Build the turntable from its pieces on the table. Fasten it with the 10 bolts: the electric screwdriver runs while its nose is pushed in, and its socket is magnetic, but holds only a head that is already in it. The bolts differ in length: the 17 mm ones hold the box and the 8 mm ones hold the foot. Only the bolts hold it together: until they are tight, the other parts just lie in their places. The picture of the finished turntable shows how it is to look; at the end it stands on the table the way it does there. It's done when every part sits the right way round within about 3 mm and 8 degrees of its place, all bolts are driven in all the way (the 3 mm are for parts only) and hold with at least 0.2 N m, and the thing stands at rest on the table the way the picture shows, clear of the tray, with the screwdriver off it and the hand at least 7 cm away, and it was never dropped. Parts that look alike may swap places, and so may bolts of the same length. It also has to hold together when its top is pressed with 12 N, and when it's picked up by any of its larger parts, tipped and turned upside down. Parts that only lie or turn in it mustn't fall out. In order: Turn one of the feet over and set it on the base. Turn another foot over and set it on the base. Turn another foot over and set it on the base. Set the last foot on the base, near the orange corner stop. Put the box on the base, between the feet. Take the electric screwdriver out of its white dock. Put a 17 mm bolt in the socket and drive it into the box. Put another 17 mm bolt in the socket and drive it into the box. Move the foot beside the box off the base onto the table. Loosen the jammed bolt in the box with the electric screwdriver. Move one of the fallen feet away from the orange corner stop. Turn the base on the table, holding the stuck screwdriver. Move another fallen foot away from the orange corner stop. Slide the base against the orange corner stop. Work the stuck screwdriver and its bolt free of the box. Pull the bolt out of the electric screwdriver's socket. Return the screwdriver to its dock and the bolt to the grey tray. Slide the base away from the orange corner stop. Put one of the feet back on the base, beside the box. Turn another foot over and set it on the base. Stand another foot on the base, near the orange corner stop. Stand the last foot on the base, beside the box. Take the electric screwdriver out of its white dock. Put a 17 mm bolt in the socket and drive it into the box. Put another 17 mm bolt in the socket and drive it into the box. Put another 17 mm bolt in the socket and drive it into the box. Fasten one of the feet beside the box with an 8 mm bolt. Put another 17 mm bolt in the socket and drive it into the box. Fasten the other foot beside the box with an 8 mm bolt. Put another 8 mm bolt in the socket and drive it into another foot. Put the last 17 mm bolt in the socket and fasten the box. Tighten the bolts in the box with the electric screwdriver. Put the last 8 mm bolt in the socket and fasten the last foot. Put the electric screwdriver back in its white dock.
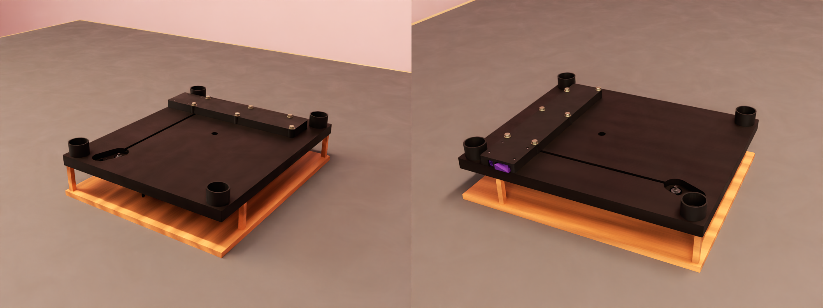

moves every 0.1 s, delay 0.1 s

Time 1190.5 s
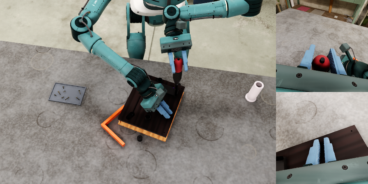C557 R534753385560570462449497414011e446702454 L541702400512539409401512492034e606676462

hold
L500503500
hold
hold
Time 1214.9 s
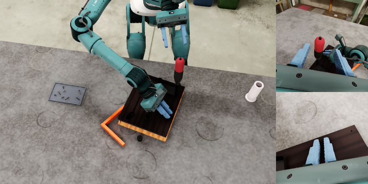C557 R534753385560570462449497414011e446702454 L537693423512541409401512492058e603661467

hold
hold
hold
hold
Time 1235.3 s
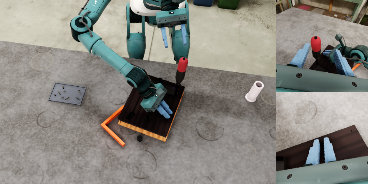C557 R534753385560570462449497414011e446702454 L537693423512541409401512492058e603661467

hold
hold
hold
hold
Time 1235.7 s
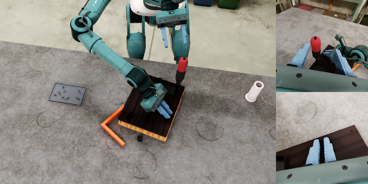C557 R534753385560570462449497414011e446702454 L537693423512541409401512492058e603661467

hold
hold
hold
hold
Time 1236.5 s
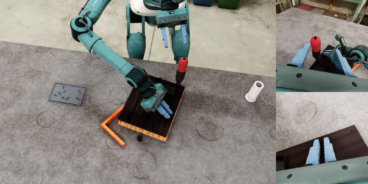C557 R534753385560570462449497414011e446702454 L537693423512541409401512492058e603661467

hold
hold
hold
hold
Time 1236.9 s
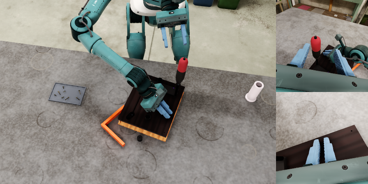C557 R534753385560570462449497414011e446702454 L537693423512541409401512492058e603661467

hold
hold
hold
hold
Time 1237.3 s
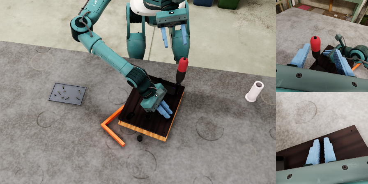C557 R534753385560570462449497414011e446702454 L537693423512541409401512492058e603661467

hold
hold
hold
hold
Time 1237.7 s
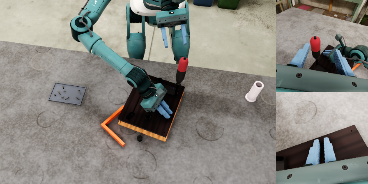C557 R534753385560570462449497414011e446702454 L537693423512541409401512492058e603661467

hold
hold
hold
hold
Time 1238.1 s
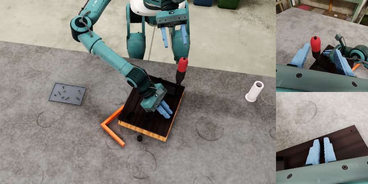C557 R534753385560570462449497414011e446702454 L537693423512541409401512492058e603661467

hold
hold
hold
hold
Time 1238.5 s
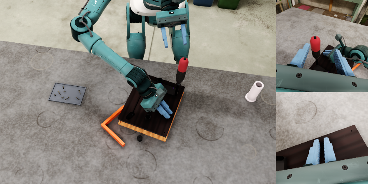C557 R534753385560570462449497414011e446702454 L537693423512541409401512492058e603661467

hold
hold
hold
hold
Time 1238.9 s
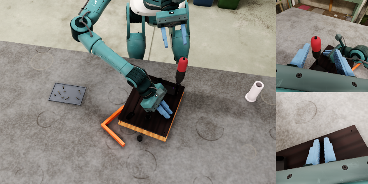C557 R534753385560570462449497414011e446702454 L537693423512541409401512492058e603661467

hold
hold
hold
hold
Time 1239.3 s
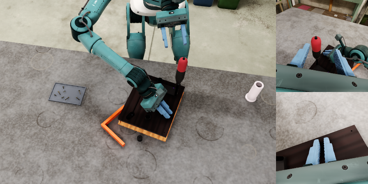C557 R534753385560570462449497414011e446702454 L537693423512541409401512492058e603661467

hold
hold
hold
hold
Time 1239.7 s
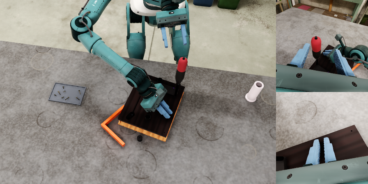C557 R534753385560570462449497414011e446702454 L537693423512541409401512492058e603661467

hold
hold
hold
hold
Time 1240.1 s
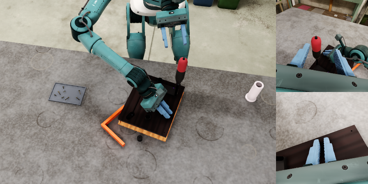C557 R534753385560570462449497414011e446702454 L537693423512541409401512492058e603661467

hold
hold
hold
hold
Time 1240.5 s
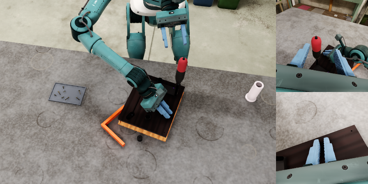C557 R534753385560570462449497414011e446702454 L537693423512541409401512492058e603661467

hold
hold
hold
hold
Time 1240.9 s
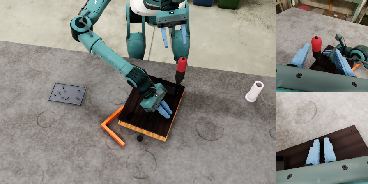C557 R534753385560570462449497414011e446702454 L537693423512541409401512492058e603661467

hold
hold
hold
hold
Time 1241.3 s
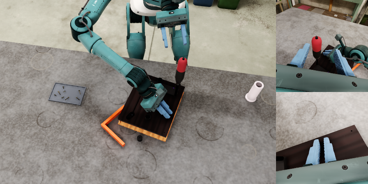C557 R534753385560570462449497414011e446702454 L537693423512541409401512492058e603661467

hold
hold
hold
hold
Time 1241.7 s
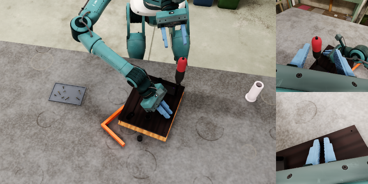C557 R534753385560570462449497414011e446702454 L537693423512541409401512492058e603661467

hold
hold
hold
hold
